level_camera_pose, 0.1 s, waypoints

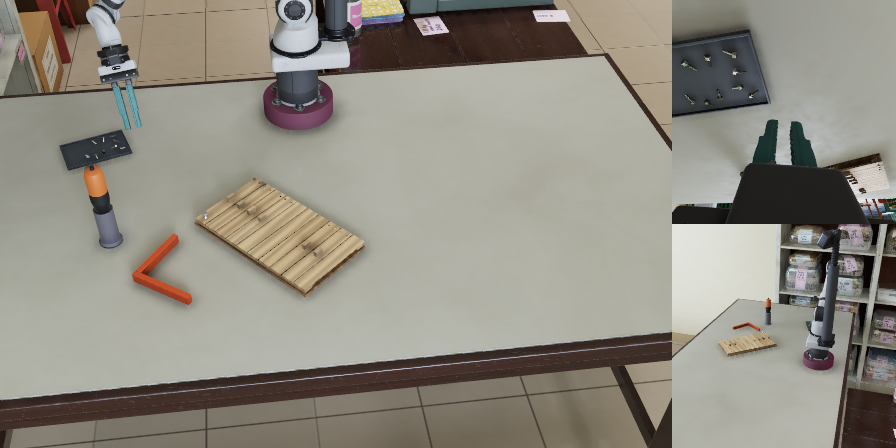R -472 1063 1508, 20 87 -46, 97 -10 22, 13. Camera 1130, 0 67 74, 100 1 0
R382766627520587454597490522013

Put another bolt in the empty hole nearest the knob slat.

R366770636513576436599497517013
